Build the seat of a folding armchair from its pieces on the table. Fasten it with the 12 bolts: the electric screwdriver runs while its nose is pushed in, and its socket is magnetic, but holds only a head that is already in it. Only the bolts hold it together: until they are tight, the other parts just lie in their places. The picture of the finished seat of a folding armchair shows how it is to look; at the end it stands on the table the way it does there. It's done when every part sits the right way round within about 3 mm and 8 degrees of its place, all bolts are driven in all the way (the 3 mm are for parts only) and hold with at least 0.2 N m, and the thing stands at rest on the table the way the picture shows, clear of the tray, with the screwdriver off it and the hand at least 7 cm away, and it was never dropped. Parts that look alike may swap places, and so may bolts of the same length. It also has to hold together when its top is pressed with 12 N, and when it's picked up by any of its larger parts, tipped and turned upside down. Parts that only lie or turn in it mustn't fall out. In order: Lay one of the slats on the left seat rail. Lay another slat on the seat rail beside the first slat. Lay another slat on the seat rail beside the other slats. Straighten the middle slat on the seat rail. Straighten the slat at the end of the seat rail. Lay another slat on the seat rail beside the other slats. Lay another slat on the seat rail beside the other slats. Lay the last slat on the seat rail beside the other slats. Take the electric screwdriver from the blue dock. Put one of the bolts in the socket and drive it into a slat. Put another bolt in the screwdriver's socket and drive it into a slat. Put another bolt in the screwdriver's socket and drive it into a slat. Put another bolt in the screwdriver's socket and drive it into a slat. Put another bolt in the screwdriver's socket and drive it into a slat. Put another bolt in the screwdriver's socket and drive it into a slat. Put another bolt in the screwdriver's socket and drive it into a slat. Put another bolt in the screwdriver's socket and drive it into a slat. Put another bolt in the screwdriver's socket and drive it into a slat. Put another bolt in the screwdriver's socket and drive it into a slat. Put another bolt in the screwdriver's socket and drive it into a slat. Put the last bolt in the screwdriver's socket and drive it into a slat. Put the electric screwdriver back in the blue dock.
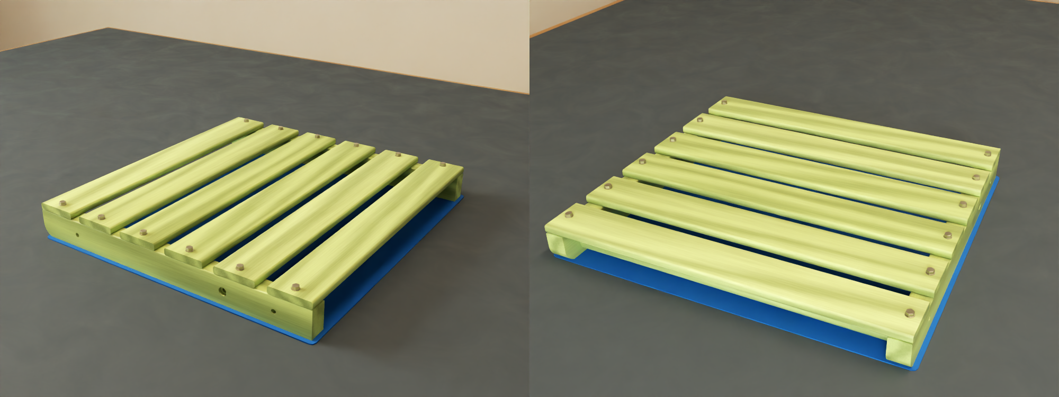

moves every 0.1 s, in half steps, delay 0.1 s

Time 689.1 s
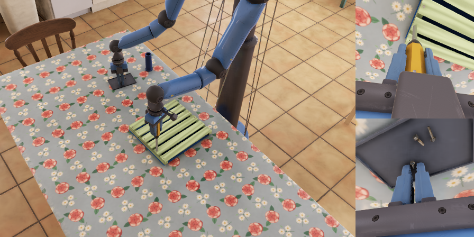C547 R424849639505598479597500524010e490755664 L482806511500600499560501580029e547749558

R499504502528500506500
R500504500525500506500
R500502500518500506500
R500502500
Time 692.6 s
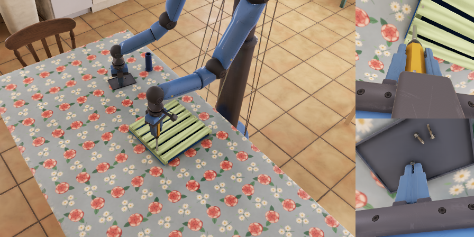C547 R423850639500600498597500524002e491755661 L482806512500600500560500580029e546748558

L503498500
L503498502499500502500
L499498504
hold
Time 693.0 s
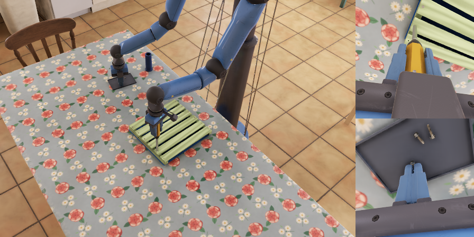C547 R423850639500600498597500524002e491755661 L482806512500600500560500580029e547749558

L496500499
L498500496
L501498498
L502498501
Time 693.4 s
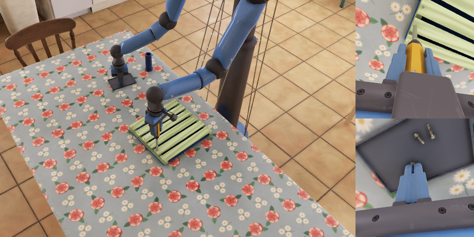C547 R423850639500600498597500524002e491755661 L482807512500600500560500580029e547749558

hold
L499500502
hold
hold
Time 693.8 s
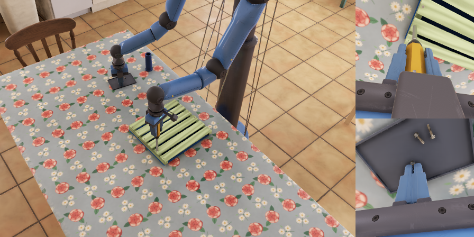C547 R423850639500600498597500524002e491755661 L482807512500600500560500580029e547749558

hold
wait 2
R502500501
R502484501 L499502502
R501464498500498503500 L499504502
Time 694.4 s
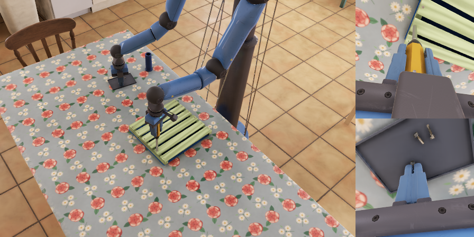C547 R424849639501600498597500524002e492755662 L482807512500600500560500580029e547749558

R506456489505488514500 L500506500
R510462480509476524500 L502512501
R517476470514464535500
R519488464517456540500 L500510500
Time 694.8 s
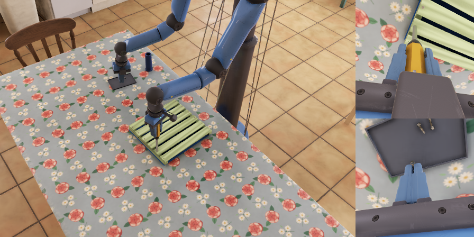C547 R426841636483599503590514540002e505758664 L482808512500600499559500580029e547749558

R520492463519454544500 L500510500
R520492460518456546500
R520490460516456545500
R521488458516454545500 L500510500
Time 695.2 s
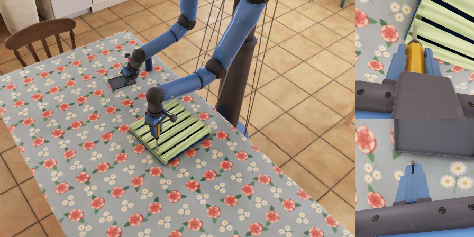C547 R430839628454588506567531567002e516759668 L482808512500600500560500580029e546748558

R524486458518454546500
R524488458519454544500
R525488456519454544500
R526486455516456545500
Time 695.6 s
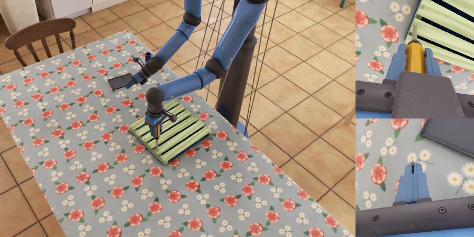C547 R436835617424564494522535591002e523759676 L482808512500600500559500580029e546748558

R526484455516454545500
R526482452519454544500
R529482452519454544500 L500510500
R532482451518454546500
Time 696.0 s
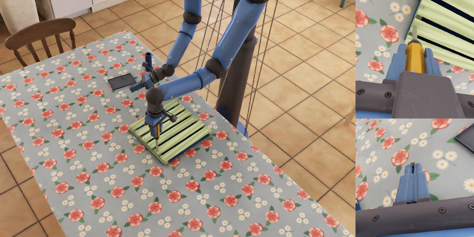C547 R443832607412538472479522595002e523759678 L482809512501600500559500580029e546748558

R530484453516456542500
R526486455514462538500
R510490467511474526500
R496496479506486512500
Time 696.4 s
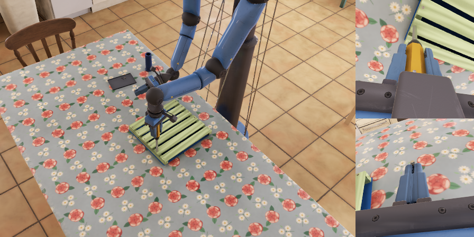C547 R449829598415519451450502587002e521759676 L482809512500600500559500580029e546748558

R491498488502494507500 L500510500
R495498494500498503500
hold
R498500499
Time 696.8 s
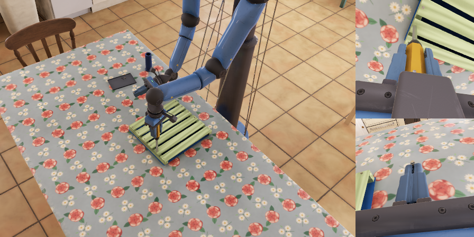C547 R448829597416517449448500585002e521759674 L482809512501600500559500580029e546748558

hold
R497500498
hold
hold
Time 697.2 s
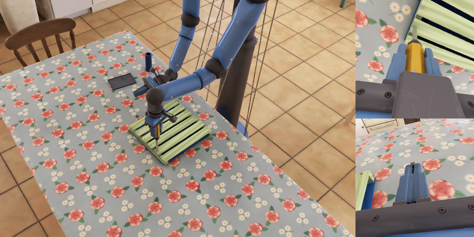C547 R447829597416517449448500585002e521759674 L482809512501600500559500580029e546748558

L500510500
hold
hold
hold
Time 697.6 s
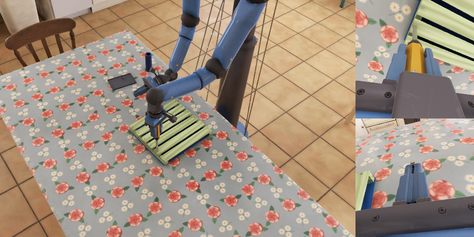C547 R447829597416517449448500585002e521759674 L482809512500600500559500580029e546748558

hold
hold
hold
L500510500
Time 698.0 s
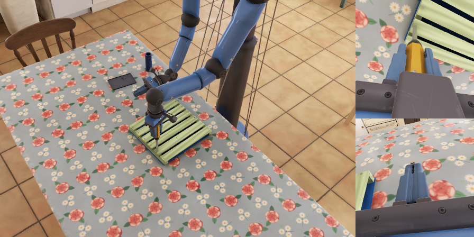C547 R447829597416517449448500585002e521759674 L482809512501600500559500580029e546748558

hold
hold
hold
hold
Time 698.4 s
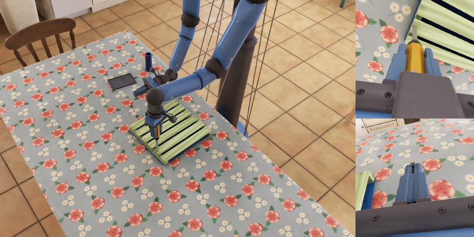C547 R447829597416517449448500585002e521759674 L482809512500600500559500580029e546748558

hold
hold
hold
hold
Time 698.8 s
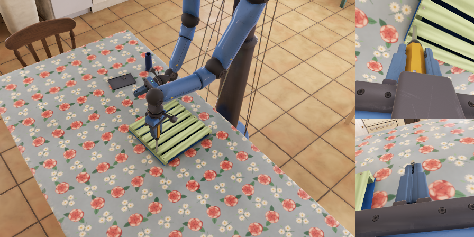C547 R447829597416517449448500585002e521759674 L482809512500600500559500581029e546748558

hold
hold
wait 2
L502494501
L502476501
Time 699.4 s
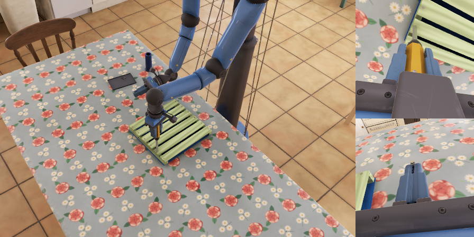C547 R447829597416517449448500585002e521759674 L482808512500600500559500580029e547749558

L495468516
L486460535
L477468560
L470478580
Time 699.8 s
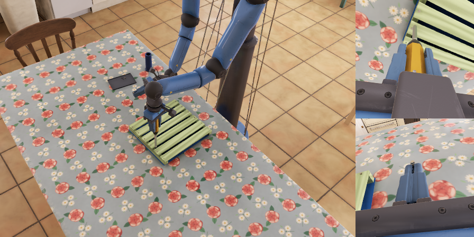C547 R447829596416517449448500585002e521759674 L479802519500600500560501580029e547750561

L467482588
L466480589
L464480585
L462482584
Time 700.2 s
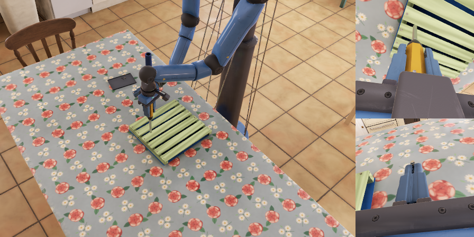C547 R447829596416517449448500585002e521759674 L471798539500600499560501580029e545750568

L460482587
L461482588
L463480590
L465478591
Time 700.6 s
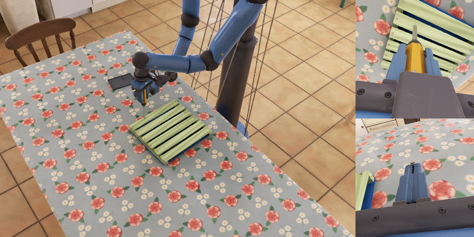C547 R447829596416517449448500585002e521759674 L464795556500600499559500580029e541749573

L463478590
L463480590
L463480590
L463478587
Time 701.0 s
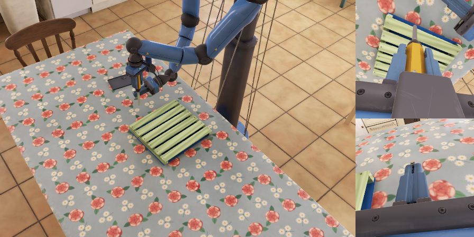C547 R447829596416517449448500585002e521759674 L455791576500600499560500580029e534746579

L465478584
L468480576
L478490556
L489500532502500501500
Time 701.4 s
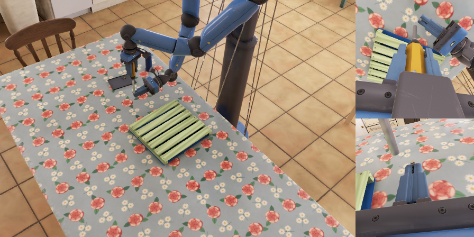C547 R447829597416517449448500585002e521759674 L447787594500600499559500580029e526740588

L496504512
L499502504
L500500503
hold
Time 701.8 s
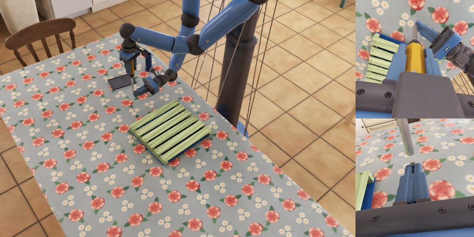C547 R447829596416517449448500585002e521759674 L447788596500600500560500580029e525740588

hold
L500498500
hold
hold
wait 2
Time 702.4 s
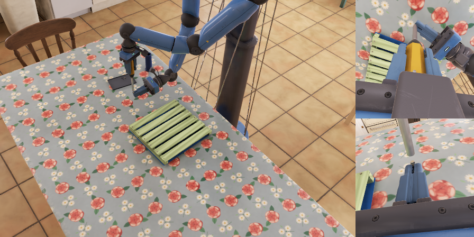C547 R447829596416517449448500585002e521759674 L447788596500600500560500580029e525739588

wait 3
L502502501
L503506502
L503508502
L502506501
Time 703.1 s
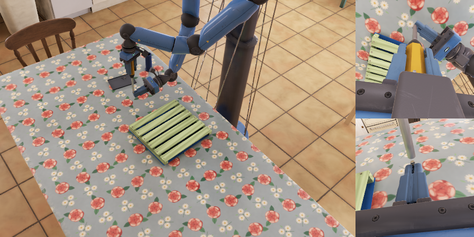C547 R447829596416517449448500585002e521759674 L447789597500600500560500580029e526740589

L502504501
L500504500
hold
hold
